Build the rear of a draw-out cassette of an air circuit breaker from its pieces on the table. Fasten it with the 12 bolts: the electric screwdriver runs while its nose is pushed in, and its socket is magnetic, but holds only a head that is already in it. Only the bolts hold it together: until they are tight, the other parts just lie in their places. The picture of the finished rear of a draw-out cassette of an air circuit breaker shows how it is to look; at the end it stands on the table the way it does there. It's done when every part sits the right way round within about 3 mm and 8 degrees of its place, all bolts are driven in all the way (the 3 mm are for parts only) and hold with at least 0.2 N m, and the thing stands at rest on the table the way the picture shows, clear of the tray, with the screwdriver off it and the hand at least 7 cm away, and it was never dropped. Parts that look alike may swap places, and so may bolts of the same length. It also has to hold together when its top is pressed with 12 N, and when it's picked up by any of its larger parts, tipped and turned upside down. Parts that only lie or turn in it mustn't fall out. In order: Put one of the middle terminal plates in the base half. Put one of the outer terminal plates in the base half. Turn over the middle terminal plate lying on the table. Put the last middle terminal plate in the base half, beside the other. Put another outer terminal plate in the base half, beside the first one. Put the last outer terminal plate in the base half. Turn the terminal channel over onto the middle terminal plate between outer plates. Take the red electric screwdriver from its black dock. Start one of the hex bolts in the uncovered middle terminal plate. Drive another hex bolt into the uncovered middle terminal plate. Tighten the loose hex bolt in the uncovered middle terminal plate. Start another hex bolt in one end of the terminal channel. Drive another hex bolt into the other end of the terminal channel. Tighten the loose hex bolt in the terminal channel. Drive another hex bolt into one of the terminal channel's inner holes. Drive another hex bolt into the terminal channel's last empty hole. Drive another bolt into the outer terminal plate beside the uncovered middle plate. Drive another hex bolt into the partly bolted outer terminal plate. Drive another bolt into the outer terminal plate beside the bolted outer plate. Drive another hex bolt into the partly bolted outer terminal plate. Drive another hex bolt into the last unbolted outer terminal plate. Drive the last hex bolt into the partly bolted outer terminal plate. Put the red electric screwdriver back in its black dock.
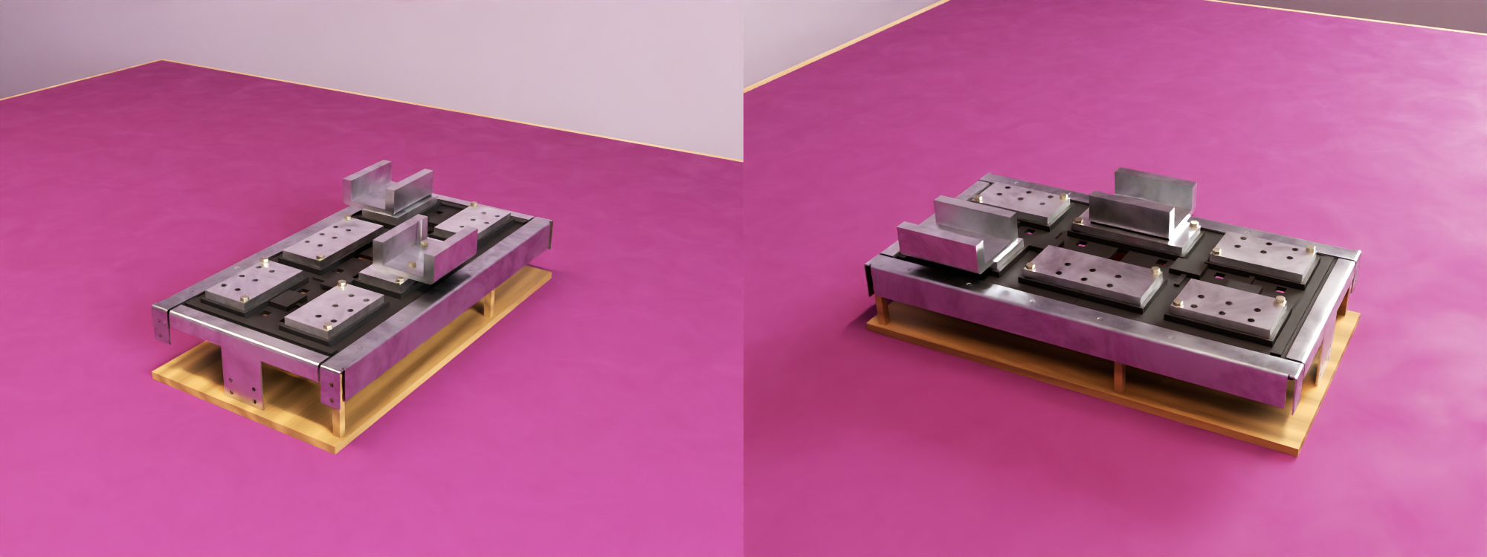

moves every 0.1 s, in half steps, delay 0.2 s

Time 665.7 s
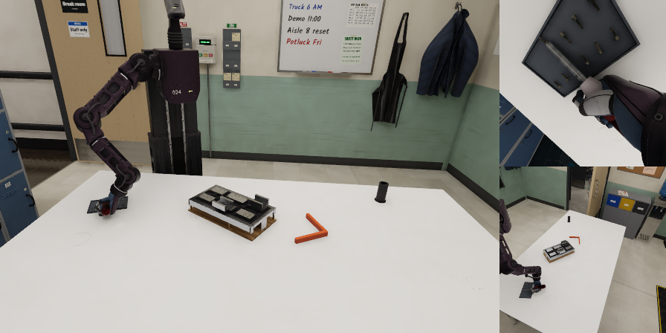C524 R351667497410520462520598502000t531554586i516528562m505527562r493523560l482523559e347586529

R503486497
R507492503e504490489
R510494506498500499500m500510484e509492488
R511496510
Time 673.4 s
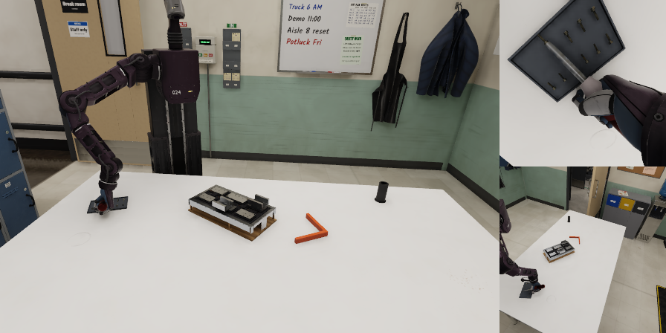C524 R352669496429554456555582512000t531554586i516528562m505527562r493523560l482523559e338570526

R501500504500496492500
R501500504500496492500
R501498504500498492500l499512480
R500498502498498492500t497508495
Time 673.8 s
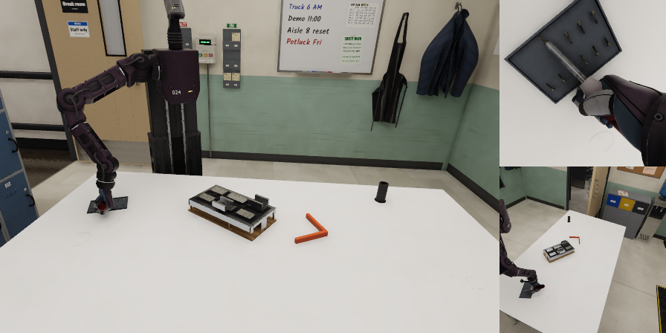C524 R352669496435561455561578515000t531554586i516528562m504527562r493523560l482523559e336568527

hold
hold
hold
Ri502510482m500509484
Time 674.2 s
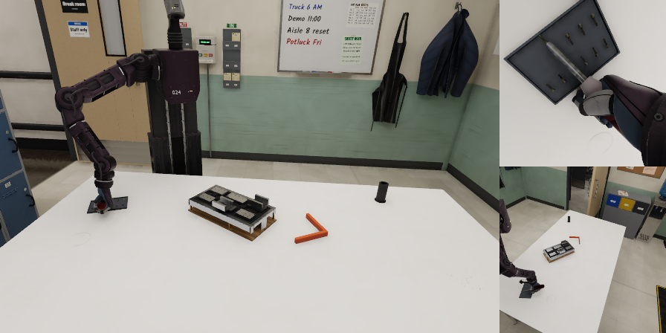C524 R353669496438564454564575517000t531555586i516528562m504527562r493523560l482523559e335567527

Re468542557
R502498501
R494496501498500499500
hold
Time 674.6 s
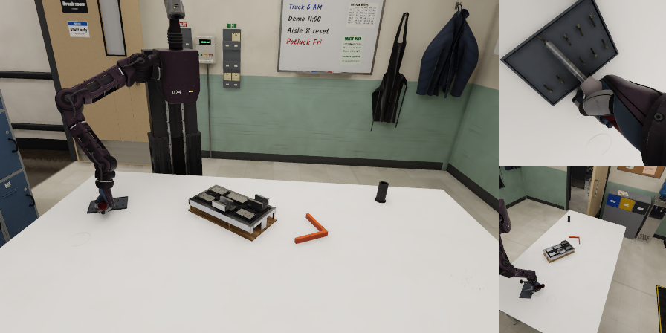C524 R354670497438564455565574518000t531554586i516528562m504527562r493523559l482523559e334569529

hold
Rm501510484
Rr498511482
hold
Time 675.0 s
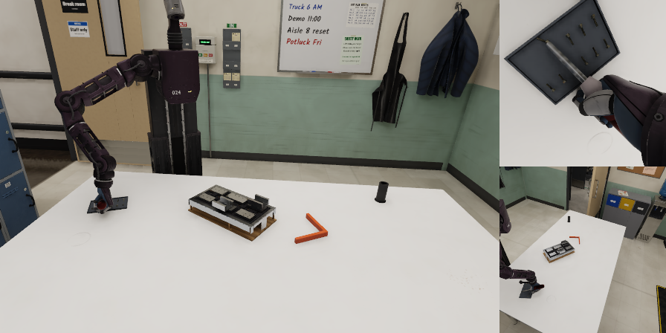C524 R352669496439564454565574517000t531555586i516528562m504527562r493523560l482523559e331572534

hold
hold
hold
Rm500509484
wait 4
Rm499509484
hold
hold
Rr499512483
hold
hold
hold
R507500503500494498500m500509484
R514500505500484498500
R520500506501478496500
R522500505501476496500
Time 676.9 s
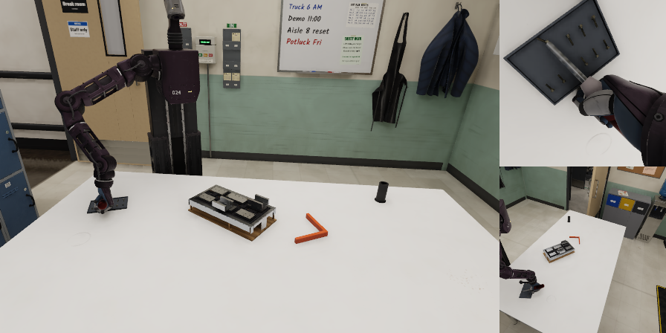C524 R353669497440565453565574519000t531555586i516528562m504527562r493523560l482523559e331572534

R515498505499482494500
R509496504498490492500
R502498501498496492500
R504500499m501509484
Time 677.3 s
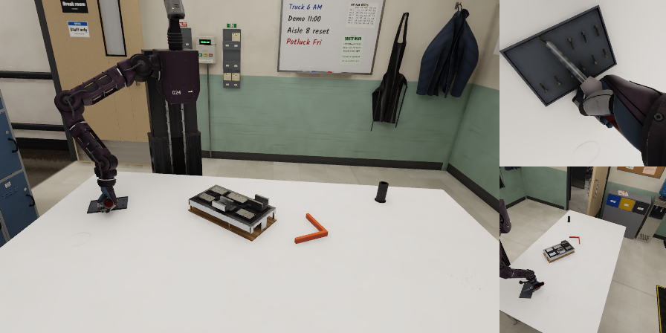C524 R357669497449567445563572529000t531555586i516528562m504527562r493523560l482523559e330572535

R505502497501498496500
R506502499506496490500
R504500501505494486500
R502498501501496487500
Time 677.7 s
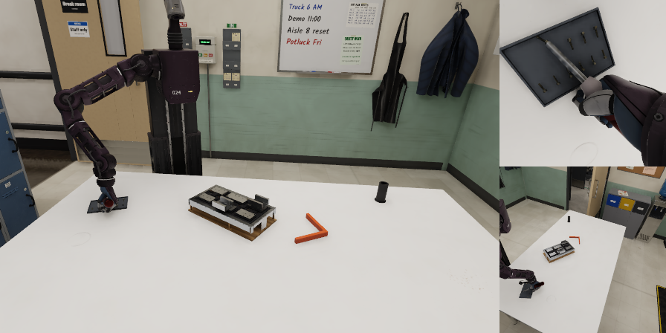C524 R358670497453569445565569531000t531555586i516528562m505527562r493523560l482523559e330571535

R501498504500496490500
R501500506500496492500
R500500502m500509484
R503500497
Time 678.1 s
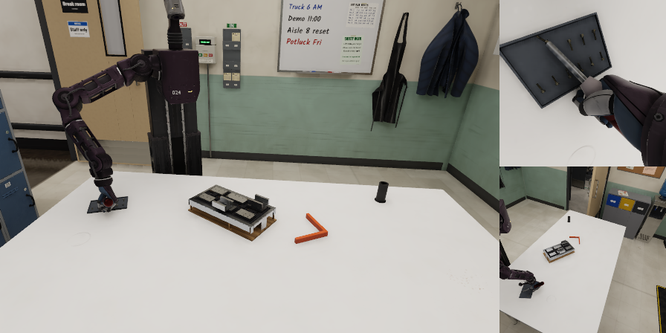C524 R358670498460574446569563535000t531555586i516528562m505527562r493523560l482523559e329569535

R505498497501498494500
R506498501501494487500m499509484
R504500501503494485500
R502500501502496489500
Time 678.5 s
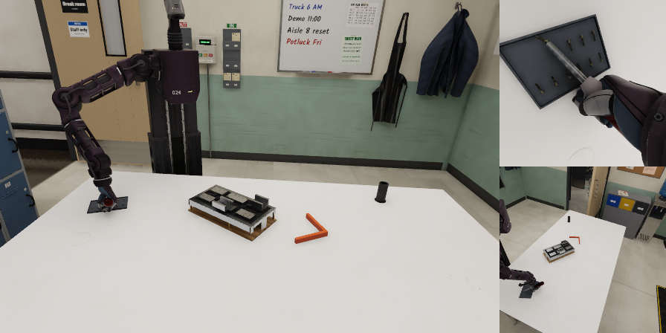C524 R359670498464576446571560537000t531555586i516528562m505527562r493523559l482523559e329569535

R500500502502496491500
R501500504
R502500501501498496500
R504498499
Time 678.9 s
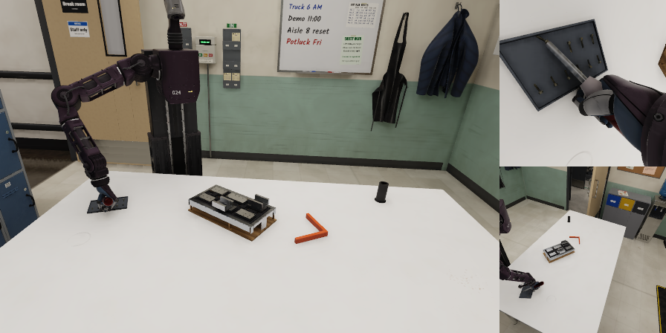C524 R359670498471580448574554541000t531555586i516528562m504527562r493523559l482523559e328567534

R505500497501498494500
R506502501504494489500
R507500503505494488500m500509484l498512480
R505500503504496489500
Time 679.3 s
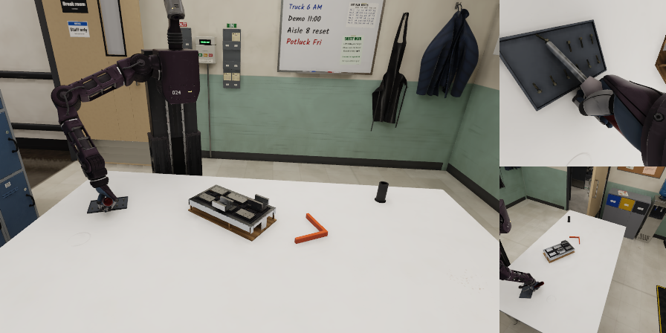C524 R360670498474582449574551543000t531555586i516528562m504527562r493523559l482523559e328567534

R501498504502496491500
R501496506500496492500
R501498506498496492500
R503500505501498494500
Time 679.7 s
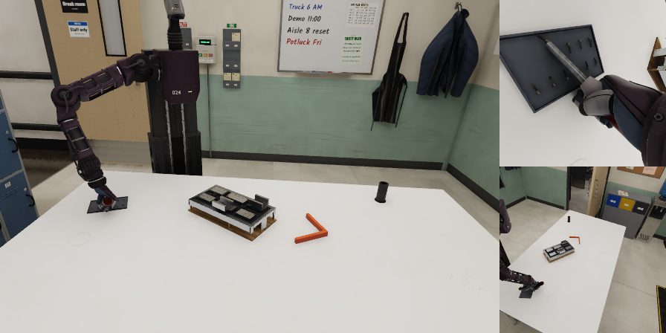C524 R360670498481585451576544547000t531555586i516528562m504527562r493523559l482523559e328567534

R503500503501498496500
R504500501
Rm501510484
hold
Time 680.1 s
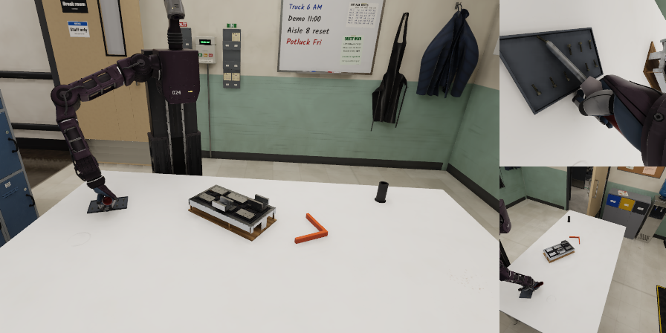C524 R361670499485586451577541549000t531555586i516528562m504527562r493523559l482523559e328567534

hold
Re491518525
hold
Rl499512480
Rm500510484
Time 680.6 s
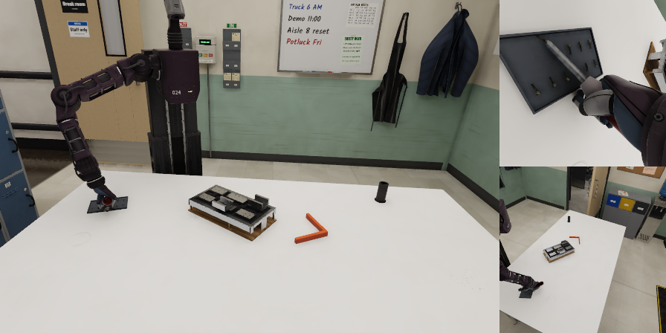C524 R361670498486586451577541549000t531555586i516528562m505527562r493523559l482523559e328568536

hold
hold
hold
Rm499510484
Ri503510481
hold
hold
hold
hold
hold
Ri502510481
hold
Rm500510484
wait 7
Ri501510482
hold
hold
R507498503498496499500
R512498505497490497500m501510484
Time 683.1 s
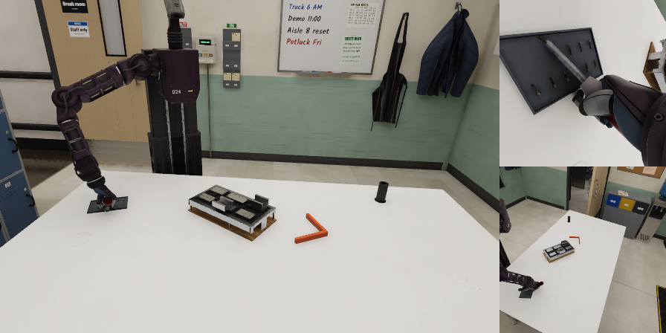C524 R361670499485586451577541549000t531555586i516528562m504527562r493523559l482523559e327569537

R514498507495486497500
R516498508495486497500
R519496510495482497500
R522496513495476497500i502510482
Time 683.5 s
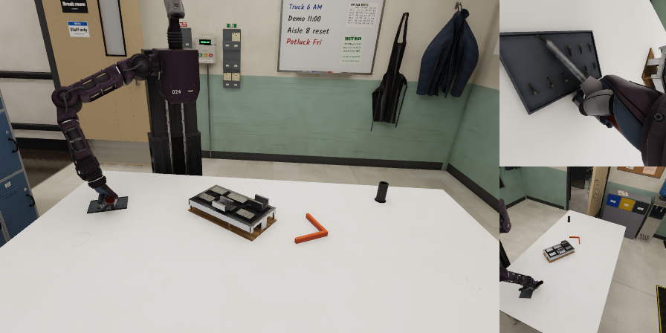C524 R362670500489586450574541554000t531555586i516528562m505527562r493523559l482523559e327569537

R521496518495470495500m500510484
R522494524495470495500
R521494528495470495500
R520496530497470497500
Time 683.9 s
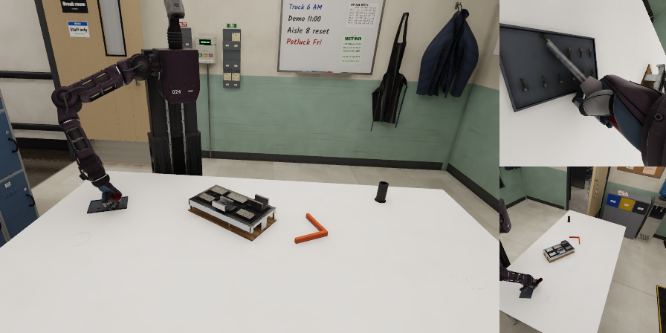C524 R366669502500585447564541565000t530553588i516528562m505527562r493523559l482523559e327569537

R518498533500470498500t499511492
R518500533500470498500t499512490m499510484
R517500535500470498500
R515500538501470498500
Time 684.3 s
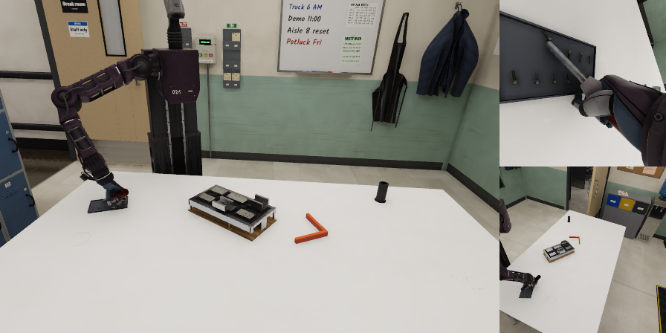C524 R370669506512583446549542576000t530550591i516528562m505527562r493523559l482523559e327569538

R513502538501470498500
R511502538501470498500t500514488
R509500537500470498500t500514487
R507500539501472496500
